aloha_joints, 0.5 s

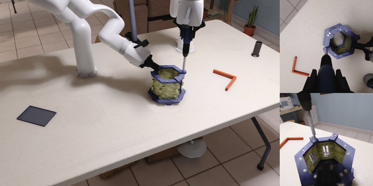R joints 92 -33 -64 166 -171 40 151, 378 -67 916, 73 58 -35, 59 -80 -11, 0. L joints 20 4 16 94 -1 82 -7, 467 42 1099, -1 0 -100, -68 -73 0, 34. Camera 1307 -566 1572, -72 33 -62, 42 91 0
[0.357, 0.075, 0.272, 1.636, -0.020, 1.434, -0.120, 0.38, 1.614, -0.579, -1.109, 2.903, -2.989, 0.693, 2.631, 0.00]

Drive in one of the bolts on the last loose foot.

[0.357, 0.073, 0.272, 1.645, -0.020, 1.428, -0.120, 0.00, 1.625, -0.566, -1.123, 2.905, -2.987, 0.685, 2.639, 0.00]
